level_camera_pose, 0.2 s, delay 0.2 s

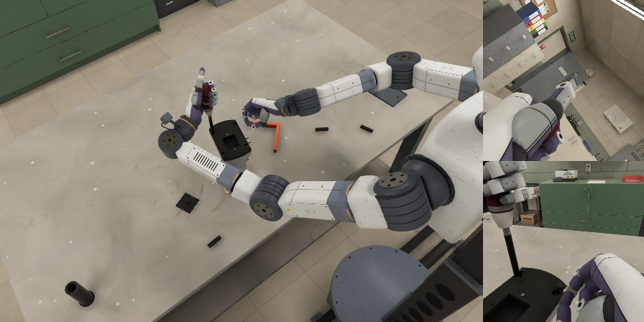R -40 950 819, -60 75 -27, -57 -16 81, 0, tips 18 41 106, 19 52 107, 6 44 68, -10 42 60, -21 40 55. L -97 779 813, 95 -18 27, 29 15 -94, 0, tips 68 -94 79, 22 -38 76, 5 -34 70, -11 -30 64, -29 -43 73. Base. Camera 1165, -5 81 58, 100 6 0
R490738455440575473443484581000t500500500i500500500m500500500r500500500l500500500 L476695453595482527529515406000t500500500i500500500m500500500r500500500l500500500 B500500500

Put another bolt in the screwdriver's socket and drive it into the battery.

Rt500501500i500500499r500500499 L476694453t495498501i500500497m500498495r500498495l500500499
